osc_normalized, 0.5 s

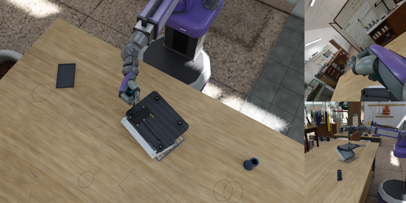R 726 218 367, 33 94 -9, 94 -33 2, 0, tips 35 64 102, 18 32 74, 6 29 74, -8 26 68, -19 27 69. Base. Camera 1023 477 1300, -33 -22 -92, -53 85 -2

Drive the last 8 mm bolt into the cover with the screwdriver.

[0.004, 0.086, -0.065, 0.015, -0.056, 0.025, 1.00, 0.000, 0.000, 0.000, 0.000, 0.000, 0.000, 0.000, 0.000, 0.000, 0.000, 0.000, 0.000, 0.000, 0.000, 0.000, 0.000, 0.000, 0.000]
